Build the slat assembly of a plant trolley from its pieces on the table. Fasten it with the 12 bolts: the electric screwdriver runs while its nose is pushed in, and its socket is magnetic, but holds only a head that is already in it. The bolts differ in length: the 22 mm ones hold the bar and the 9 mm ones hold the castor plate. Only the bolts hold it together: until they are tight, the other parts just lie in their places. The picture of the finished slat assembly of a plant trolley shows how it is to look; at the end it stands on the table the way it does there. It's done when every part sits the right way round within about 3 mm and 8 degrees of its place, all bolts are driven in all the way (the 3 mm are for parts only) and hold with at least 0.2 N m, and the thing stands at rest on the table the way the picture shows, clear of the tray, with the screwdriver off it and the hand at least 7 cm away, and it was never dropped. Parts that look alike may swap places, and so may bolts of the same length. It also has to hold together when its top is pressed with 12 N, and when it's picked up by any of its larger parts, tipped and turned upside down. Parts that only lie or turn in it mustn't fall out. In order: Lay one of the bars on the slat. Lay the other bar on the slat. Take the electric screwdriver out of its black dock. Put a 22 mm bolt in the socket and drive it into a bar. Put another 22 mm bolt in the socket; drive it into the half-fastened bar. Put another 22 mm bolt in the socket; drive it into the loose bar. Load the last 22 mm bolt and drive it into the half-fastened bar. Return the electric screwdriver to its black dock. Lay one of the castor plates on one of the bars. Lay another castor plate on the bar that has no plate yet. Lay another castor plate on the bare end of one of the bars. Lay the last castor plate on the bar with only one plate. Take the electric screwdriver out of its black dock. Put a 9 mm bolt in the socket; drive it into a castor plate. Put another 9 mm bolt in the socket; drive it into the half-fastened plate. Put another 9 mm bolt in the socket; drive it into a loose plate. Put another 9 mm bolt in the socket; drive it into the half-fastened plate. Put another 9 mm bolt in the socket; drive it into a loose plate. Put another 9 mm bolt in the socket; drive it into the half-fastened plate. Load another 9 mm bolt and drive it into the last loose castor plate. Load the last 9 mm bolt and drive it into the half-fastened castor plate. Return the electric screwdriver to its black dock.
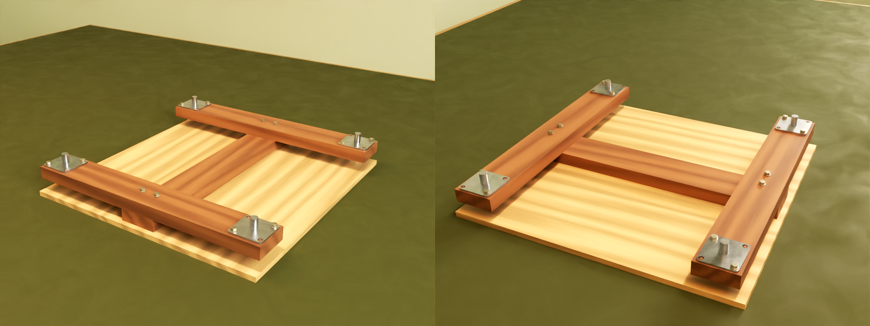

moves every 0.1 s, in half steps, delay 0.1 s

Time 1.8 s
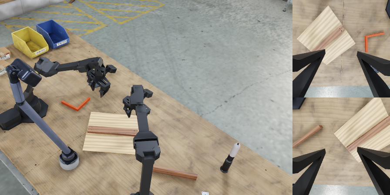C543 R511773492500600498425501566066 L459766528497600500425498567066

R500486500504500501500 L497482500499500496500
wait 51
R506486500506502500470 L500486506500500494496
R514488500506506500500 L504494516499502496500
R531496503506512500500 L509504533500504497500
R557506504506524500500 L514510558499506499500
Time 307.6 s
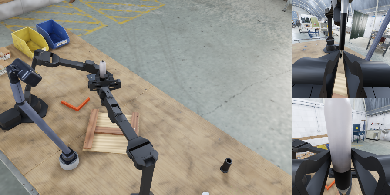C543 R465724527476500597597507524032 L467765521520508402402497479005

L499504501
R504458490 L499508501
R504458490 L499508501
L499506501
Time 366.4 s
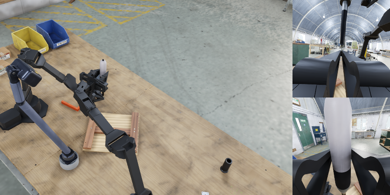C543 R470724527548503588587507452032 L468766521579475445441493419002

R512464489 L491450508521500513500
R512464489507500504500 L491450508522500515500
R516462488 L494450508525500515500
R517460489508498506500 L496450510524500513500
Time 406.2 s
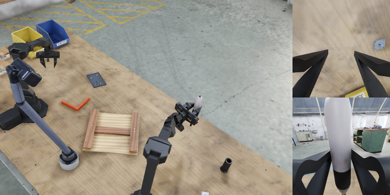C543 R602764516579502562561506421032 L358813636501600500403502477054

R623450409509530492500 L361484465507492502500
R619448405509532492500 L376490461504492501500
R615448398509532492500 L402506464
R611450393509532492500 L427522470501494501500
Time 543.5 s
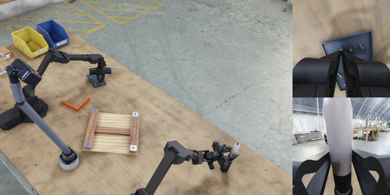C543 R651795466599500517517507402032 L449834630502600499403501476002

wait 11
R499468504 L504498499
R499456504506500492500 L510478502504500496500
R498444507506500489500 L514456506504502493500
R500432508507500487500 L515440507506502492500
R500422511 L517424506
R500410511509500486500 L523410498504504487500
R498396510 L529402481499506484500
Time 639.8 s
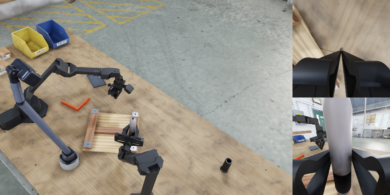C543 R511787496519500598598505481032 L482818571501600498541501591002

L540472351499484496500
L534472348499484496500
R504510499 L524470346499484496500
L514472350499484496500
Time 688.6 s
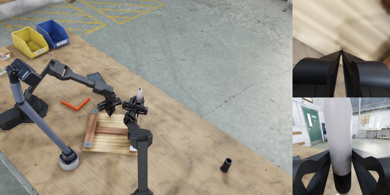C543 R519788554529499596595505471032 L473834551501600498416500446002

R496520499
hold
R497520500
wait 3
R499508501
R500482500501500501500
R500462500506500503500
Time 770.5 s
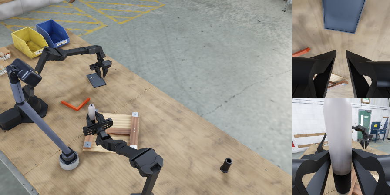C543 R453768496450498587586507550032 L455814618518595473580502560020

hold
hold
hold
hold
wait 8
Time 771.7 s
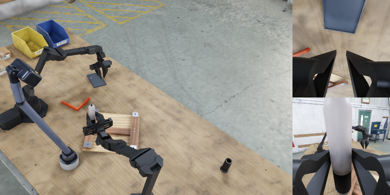C543 R453768496450498587586507550032 L455814618518595473580502560020

hold
hold
hold
hold
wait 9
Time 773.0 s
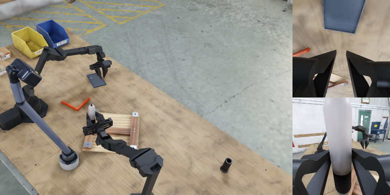C543 R453768496450498587586507550032 L455814618518595473580502560020

hold
hold
hold
hold
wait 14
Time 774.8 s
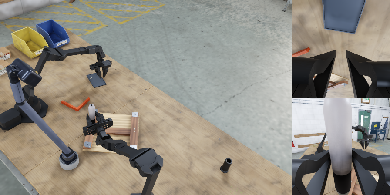C543 R453768496450497587586507550032 L455814618518595473580502560020

hold
hold
hold
hold
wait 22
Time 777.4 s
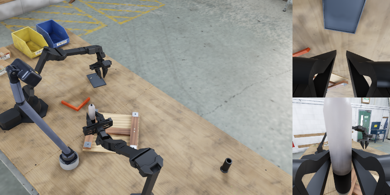C543 R453768496450497587586507550032 L455814618518595473580502560020

hold
hold
hold
hold
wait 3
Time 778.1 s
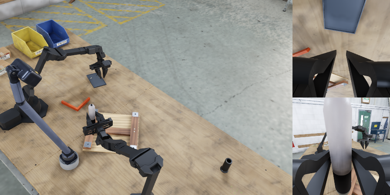C543 R453768496450497587586507550032 L455814618518595473580502560020

hold
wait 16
R501462501 L503466506
R501460501 L501464518509504492500
R500456503510502507500 L497462534513514490500
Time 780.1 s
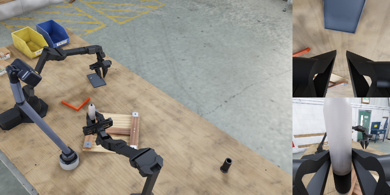C543 R453768496450497587586507550032 L455814618518595473580502560020

R501446504511502509500 L486468558523530489500
R501436504513502510500 L474476580530546491500
R500434503514500509500 L461490604537564495500
R501438501514500509500 L454500619541576499500
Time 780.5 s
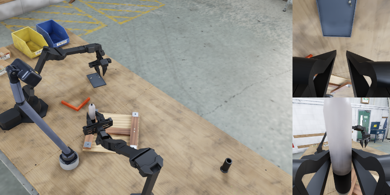C543 R453767497451497587587507549032 L453812623517596478588495547020

R501442496 L450506624541578502500
R503448492511498509500 L450512615537572506500
R496460484510494507500 L456522593528556506500
R491478479507490507500 L465528567520542506500
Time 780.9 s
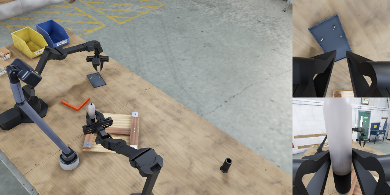C543 R453766497450496587586507550032 L444817642507599493600493499020

R486496471506488506500 L478528543513524504500
R482506467506488506500 L490524524
R482514470 L497518511506506500500
R482520476 L499512504
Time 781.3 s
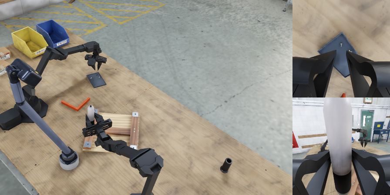C543 R451769493446496584583508554032 L440823649503600498599496485020

R488518484 L500502503503502497500
R492510491 L501492501
R493502496 L506480503504500496500
R494496497 L508470503
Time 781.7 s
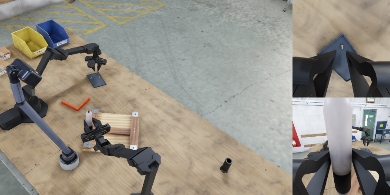C543 R450775491444496583583508556032 L440825649503600499599496484020

R494490497 L508468503
R496486496 L508468503506500494500
R497484497
hold
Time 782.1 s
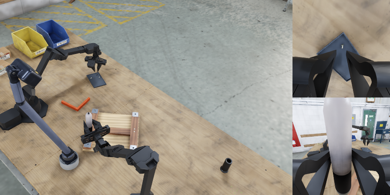C543 R449777491445496583583508556032 L439825648503600498599497484020

hold
hold
hold
hold
hold
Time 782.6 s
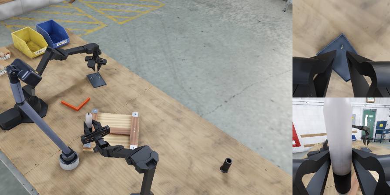C543 R449778491445496583583508556032 L440825649504600499599496484020

hold
hold
hold
hold
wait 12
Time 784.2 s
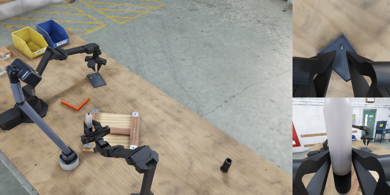C543 R449778491445496583583508556032 L440825649504600499599496484020

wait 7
R496476499
hold
hold
L508474500504500496500
R496478499 L510486496503502497500
R496480499 L510496493503504500500
R496482499 L510502490
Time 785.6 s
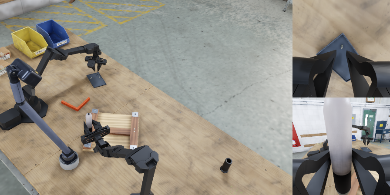C543 R449778491445496583583508556032 L440826649504600499599496484020

R496484499 L510506490504506501500
R496486496 L507506493
R497488494 L506502494503504500500
R496488493
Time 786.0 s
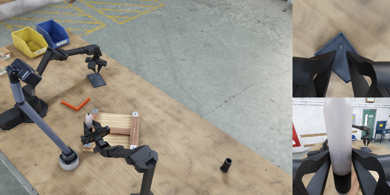C543 R449779491445496583583508555032 L440828647502600499598498482020

R495490491 L506490500
R496490493 L506480503504500496500
R496492493 L506472506
R497490494
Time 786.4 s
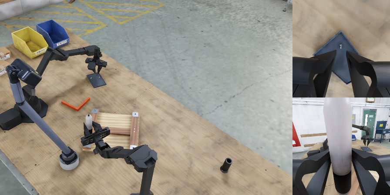C543 R449781490444496583583508556032 L440829647502600499598498481020

R497490494
R496488496
hold
R496484499
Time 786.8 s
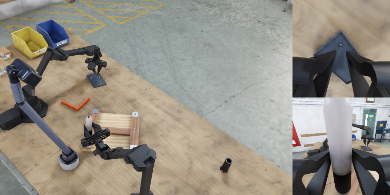C543 R449782489445496583583508556032 L440829647502600499598498481020

hold
hold
R497480497
hold
hold
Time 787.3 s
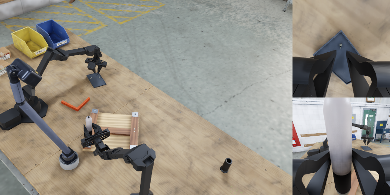C543 R449783489445496583583508556032 L440829647502600499598498481020

hold
hold
hold
hold
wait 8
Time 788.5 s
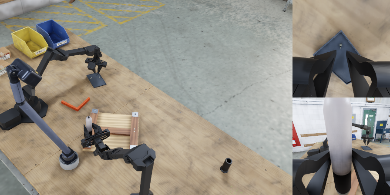C543 R449783489445496583583508556032 L440828647502600499598498481020

hold
hold
hold
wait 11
L506472506506500494489
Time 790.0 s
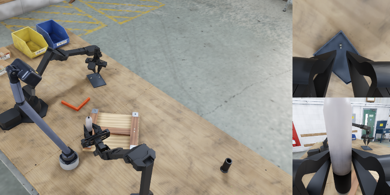C543 R449783489445496583583508556032 L440828647502600499598498481020

L503478506504498496500
L500488506503498497500
L497494506503496500500
L497502506
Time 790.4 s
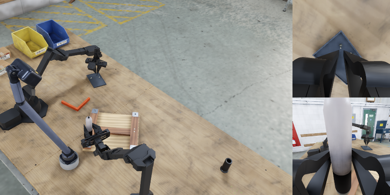C543 R449783489445496583583508556032 L440829647502600499598498482009

L498510507
R494478497 L498516507501496499500
L498516507
R496480496 L498514507
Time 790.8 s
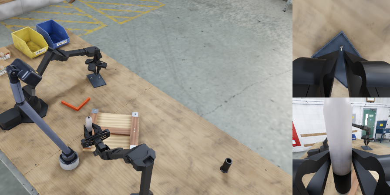C543 R449783489445496583583508556032 L440832647501600500599499483009

R496482496 L497510506
R497484494 L497506506501498499491
R497486494 L497500506
R497486494 L493500504
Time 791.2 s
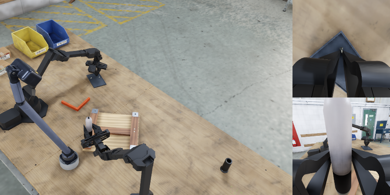C543 R449784489445496583583508556032 L441834647502600500599498483002

R496486496 L491502505
R496486496
R496486496
R496488496
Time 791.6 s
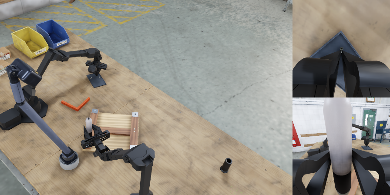C543 R449784488445495583583508556032 L441834647502600500599498483002

R496490499
R496490499
R496488499
hold
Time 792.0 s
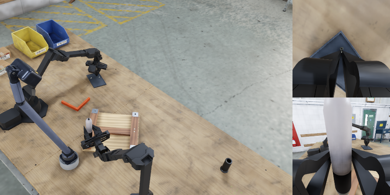C543 R449785489445495583583508555032 L441834647502600500599498483002

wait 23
R496480499 L491496505
R494464500508498506500 L497476508503498497500
R494452503510500507500 L501452510507500496500
R493452507508500506500 L503434514509500495500
R493456510507500504500 L505418514
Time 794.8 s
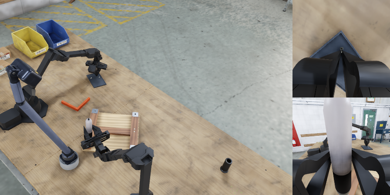C543 R449786489445495583583507556032 L440834647501600500599499483002

R493460510506500503500 L520398506509494492500
R494468508504500501500 L534388492509486489500
R496484510501500501500 L553392468507476490500
R496498510500500500500 L575406442507468490500
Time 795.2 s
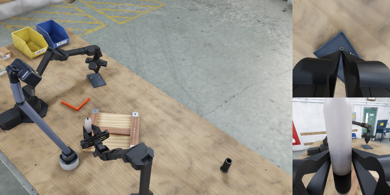C543 R448786489444498583583507556032 L441826647501600500599499488002

R498506507500502500500 L594436415504460493500
R501512504497502500500 L602460399503452494500
R503512503 L605466387500448494500
R501512501 L601468383500444494500
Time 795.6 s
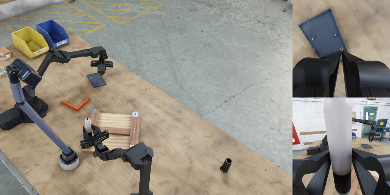C543 R448787490445498583583507555032 L455821631501600500598499518002

R503514500497500497500 L597472382500444494500
L590476380500444494500
L583472376500444494500
R503512497496500499500 L575468370500444494500
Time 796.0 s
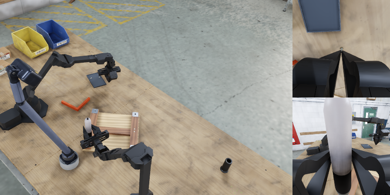C543 R448787490444498583583507556032 L469820611502600499586499550002

L570466363500444494500
L566466358500444494500
R504512499 L562466357500446494500
L555470358499444496500
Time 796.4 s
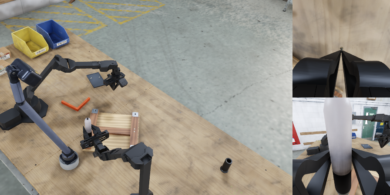C543 R448787490444498583583507556032 L477819592502600499567500574002

L545470359499444496500
R503514500 L538472358497444494500
L534470356497444494500
L530470352497446494500
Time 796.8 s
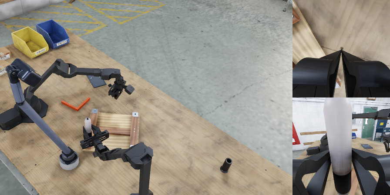C543 R448787490444498583583507556032 L483817570501600499539501592002

L521468349499446496500
L513468346499446496500
R501512499 L506468345499444496500
L501474349497446494500
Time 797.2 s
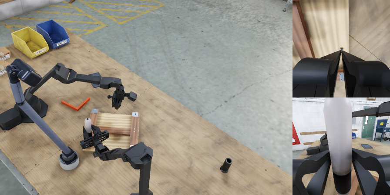C543 R448787490444498583583507555032 L485816546501600499506501600002

L494488358497450497500
R501514499 L491502375497456497500
L491518401497464497500
L493528429499474496500
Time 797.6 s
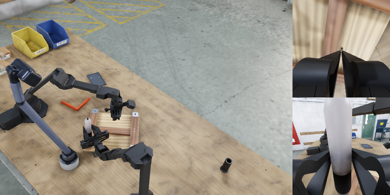C543 R448787490445498583583507555032 L483817522501600498475502597002

R501516499 L494542462
L496546484500492497500
L500540497
L500532500
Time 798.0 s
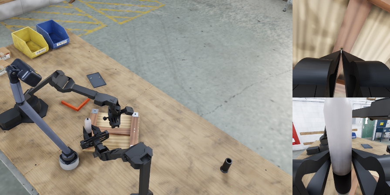C543 R448787490445498583583507555032 L482826518501600498469502595002

L501522499500498500500
L501516499
L499512499500500500500
L499508499500500500500
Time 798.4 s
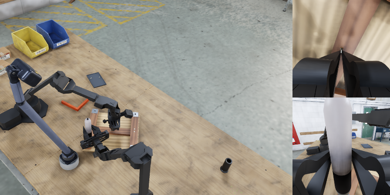C543 R448788490445498583583507555032 L481830518500600499468501595002

L499510499
R503514500 L497512497
hold
hold
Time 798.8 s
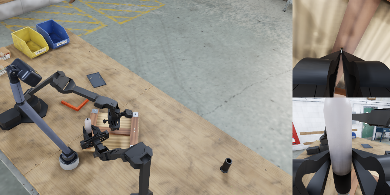C543 R448788490444498583583507556032 L481830518500600499468501595002

R504514499
hold
hold
R501514499
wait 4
R503514497
hold
hold
R503510497
R501496499500500500500
